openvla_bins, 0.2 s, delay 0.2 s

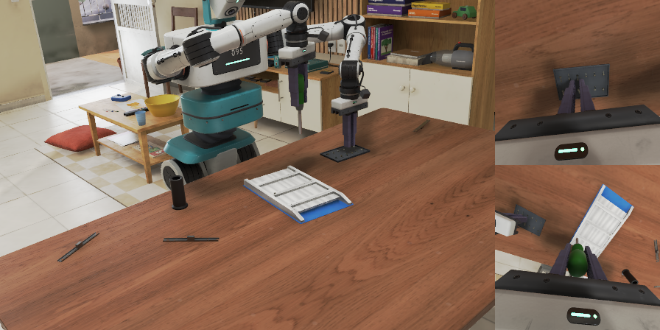R 156 -196 1631, 7 92 39, -61 35 -71, 35. L 357 -78 1883, 7 92 39, -82 28 -50, 11. Base. Camera 722, -7 -92 -39

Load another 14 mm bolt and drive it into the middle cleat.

128 128 128 128 128 128 0 127 133 130 127 132 128 22 128 128 128
